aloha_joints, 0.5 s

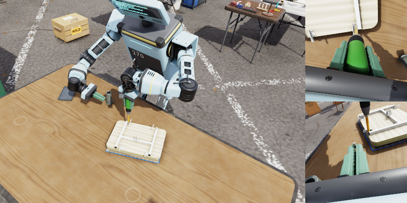R joints 61 30 -46 85 120 -72 99, 462 -45 131, -27 93 -24, 96 27 0, 3. L joints 106 39 -83 112 85 -94 74, 452 154 181, 0 0 -100, 2 -100 0, 33. Torso joints 431. Base. Camera 1232 803 1094, -64 -40 -65, -58 81 7
[1.851, 0.678, -1.452, 1.957, 1.482, -1.637, 1.284, 0.30, 1.071, 0.527, -0.810, 1.483, 2.095, -1.256, 1.726, 0.02, 0.431, 0.000, 0.000, 0.000]

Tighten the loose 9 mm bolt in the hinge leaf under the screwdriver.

[1.841, 0.678, -1.459, 1.955, 1.475, -1.632, 1.283, 0.21, 1.072, 0.527, -0.809, 1.482, 2.095, -1.257, 1.726, 0.06, 0.431, 0.000, 0.000, 0.000]
